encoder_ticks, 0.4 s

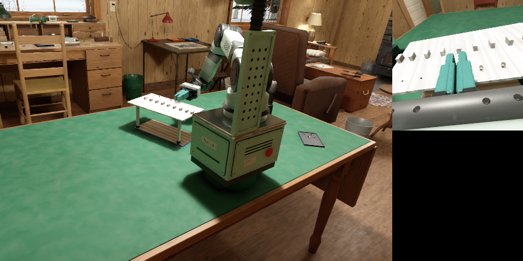R joints 31 74 10 76 41 99 26, 436 -54 919, -32 93 -14, 94 33 1, 6. Camera -661 738 1392, 69 -58 -42, -61 -79 8
2397,2886,2160,2912,2511,3170,2348,6

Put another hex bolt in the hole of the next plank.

2395,2890,2159,2910,2511,3168,2347,0
